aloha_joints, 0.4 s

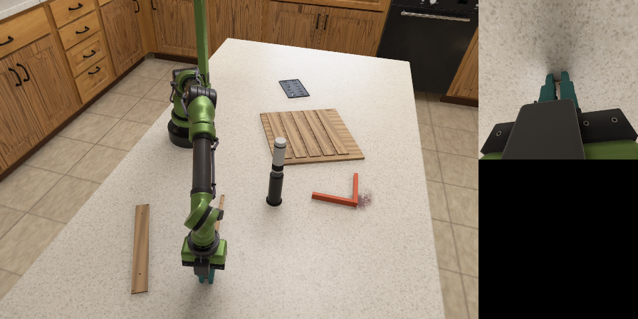R joints 57 66 -17 46 -7 82 -15, 265 -528 12, -1 0 -100, -98 -20 1, 11. Camera 465 -930 772, -22 72 -66, 95 30 1
[0.986, 1.161, -0.305, 0.806, -0.116, 1.435, -0.256, 0.12]

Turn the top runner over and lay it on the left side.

[0.982, 1.130, -0.309, 0.821, -0.122, 1.444, -0.260, 0.00]
